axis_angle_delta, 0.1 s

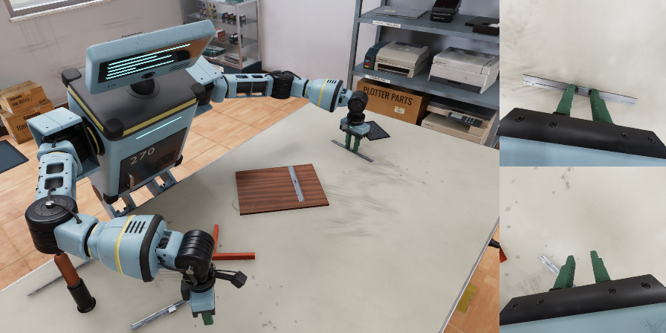R 634 -247 91, 0 0 -100, 76 -65 0, 30. L 487 677 17, 0 0 -100, -98 18 0, 30. Base. Camera 1059 -503 851, -57 57 -59, 73 68 -5

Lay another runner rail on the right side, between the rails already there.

right position: 0.0 0.0 0.0
left position: 0.0 0.0 0.0; rotation: 0.00 0.00 -1.00 0.5; gripper: 0.0
base: 0.0 0.0 0.0
